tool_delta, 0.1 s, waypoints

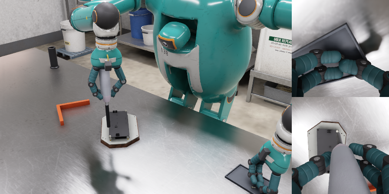R -124 419 818, -6 100 -2, -97 -6 -23, 18, tips 0 -17 143, 12 20 145, -12 16 145. L 300 603 614, -22 97 10, 13 13 -98, 0, tips 0 7 129, 12 -7 131, -12 -3 129. Base. Camera 608, 0 47 88, 100 1 0

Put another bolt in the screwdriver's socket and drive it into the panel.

R500500500501501500485t500526486i500474489m500482493 L498497487500499500500t500496498i500505498m500501499 B500500500
